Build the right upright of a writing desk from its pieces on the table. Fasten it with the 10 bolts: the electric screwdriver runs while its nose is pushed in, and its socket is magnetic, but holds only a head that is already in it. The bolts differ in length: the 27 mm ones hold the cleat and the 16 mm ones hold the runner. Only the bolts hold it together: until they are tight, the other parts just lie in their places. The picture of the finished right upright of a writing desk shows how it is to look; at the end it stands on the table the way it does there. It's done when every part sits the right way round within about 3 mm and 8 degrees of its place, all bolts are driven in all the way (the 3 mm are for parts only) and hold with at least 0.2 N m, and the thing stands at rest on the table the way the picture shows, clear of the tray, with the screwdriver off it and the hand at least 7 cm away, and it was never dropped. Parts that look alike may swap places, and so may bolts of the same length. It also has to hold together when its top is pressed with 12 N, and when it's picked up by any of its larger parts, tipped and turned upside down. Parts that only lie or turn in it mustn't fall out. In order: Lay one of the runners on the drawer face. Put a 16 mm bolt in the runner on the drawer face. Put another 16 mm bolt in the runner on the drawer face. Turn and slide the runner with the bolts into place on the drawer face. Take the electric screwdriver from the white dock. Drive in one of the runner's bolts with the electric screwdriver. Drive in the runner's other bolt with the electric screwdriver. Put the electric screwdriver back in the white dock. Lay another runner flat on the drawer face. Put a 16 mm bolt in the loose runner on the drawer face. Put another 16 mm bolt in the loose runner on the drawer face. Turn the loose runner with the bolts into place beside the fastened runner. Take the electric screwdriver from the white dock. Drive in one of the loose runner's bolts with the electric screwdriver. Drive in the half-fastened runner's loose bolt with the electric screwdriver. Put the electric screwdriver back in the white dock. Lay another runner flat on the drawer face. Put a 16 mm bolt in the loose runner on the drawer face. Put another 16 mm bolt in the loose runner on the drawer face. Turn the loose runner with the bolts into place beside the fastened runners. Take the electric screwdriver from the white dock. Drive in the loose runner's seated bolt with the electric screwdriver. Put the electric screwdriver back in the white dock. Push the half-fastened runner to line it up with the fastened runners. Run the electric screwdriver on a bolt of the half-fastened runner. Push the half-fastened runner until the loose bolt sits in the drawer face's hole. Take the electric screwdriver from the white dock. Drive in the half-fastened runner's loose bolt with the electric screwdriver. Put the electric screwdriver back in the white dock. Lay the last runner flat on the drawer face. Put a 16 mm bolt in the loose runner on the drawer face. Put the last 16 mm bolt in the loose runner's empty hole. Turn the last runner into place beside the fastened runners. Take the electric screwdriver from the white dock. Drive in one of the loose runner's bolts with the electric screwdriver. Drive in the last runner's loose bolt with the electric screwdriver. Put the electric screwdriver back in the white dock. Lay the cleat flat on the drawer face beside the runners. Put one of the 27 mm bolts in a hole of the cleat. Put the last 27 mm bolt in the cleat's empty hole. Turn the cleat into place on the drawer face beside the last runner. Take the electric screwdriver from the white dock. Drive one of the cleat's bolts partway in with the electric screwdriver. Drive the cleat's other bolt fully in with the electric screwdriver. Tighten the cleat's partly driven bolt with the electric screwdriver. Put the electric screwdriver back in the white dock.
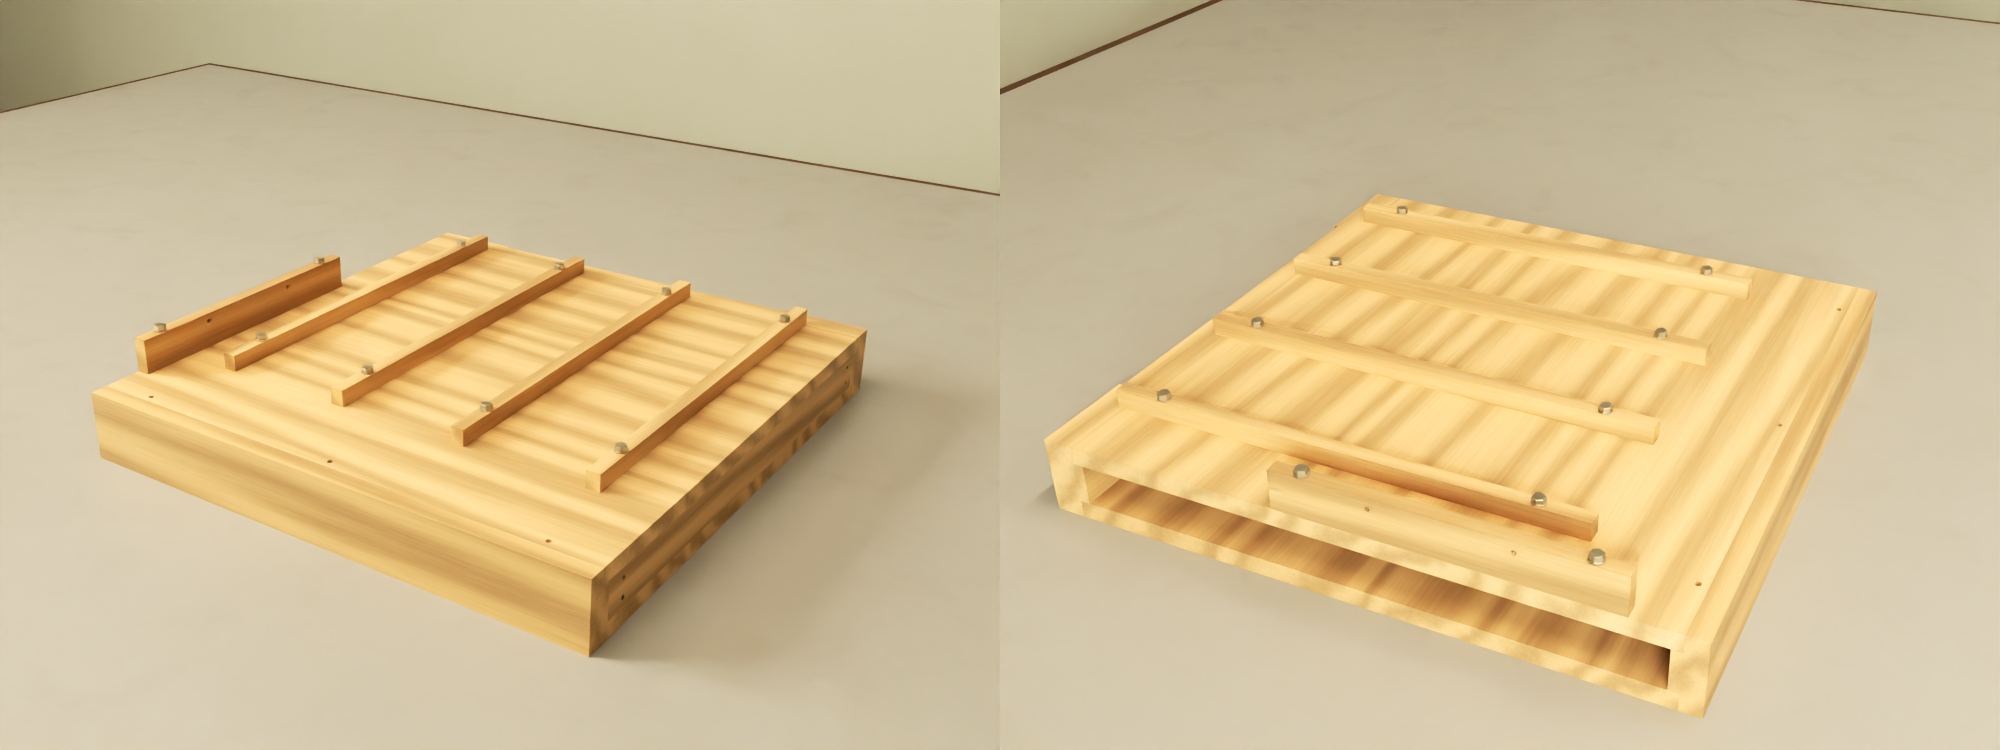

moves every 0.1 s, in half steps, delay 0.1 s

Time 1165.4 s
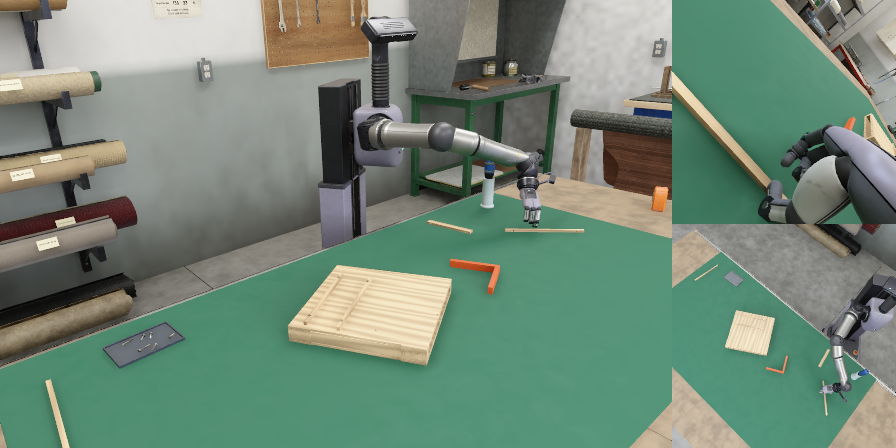C522 R648660633500600500486500401010t514523590i515555592m505536562r491534555e579590652

hold
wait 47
R504498504500498500500e500508500
R509498505
R509498505
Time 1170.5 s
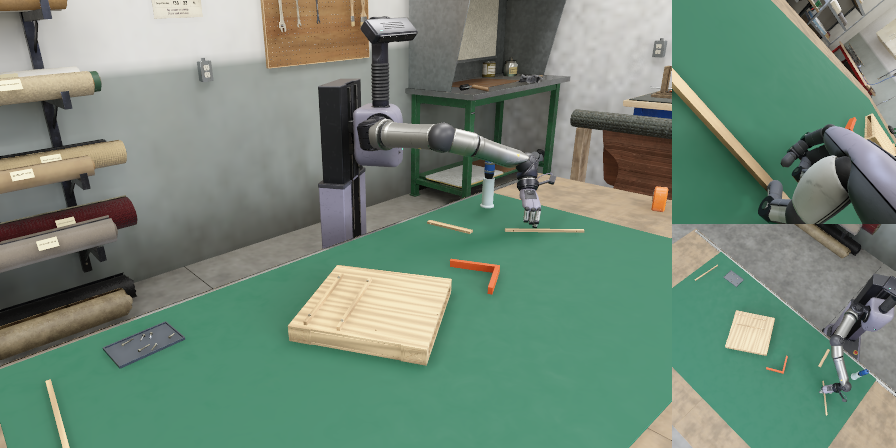C522 R649660633500600500486500401010t514523590i515555592m505536562r491534555e579591652

hold
hold
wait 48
R500500503
R501510501500504500500
